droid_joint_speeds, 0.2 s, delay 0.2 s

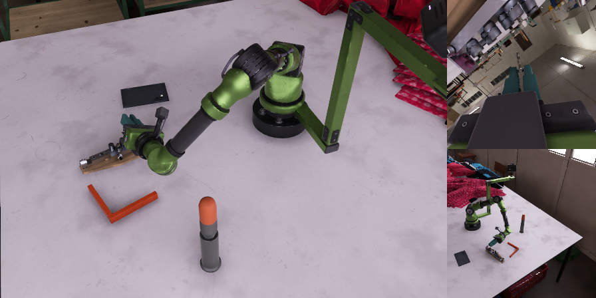R joints -50 58 -36 99 -77 82 -36, 445 -36 107, 19 -97 -14, 89 11 44, 11. Camera 510 875 858, -25 -67 -70, -93 35 -1

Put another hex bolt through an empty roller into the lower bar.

[0.01, -0.32, 0.22, 0.55, -0.90, -0.26, -0.02, 0.91]
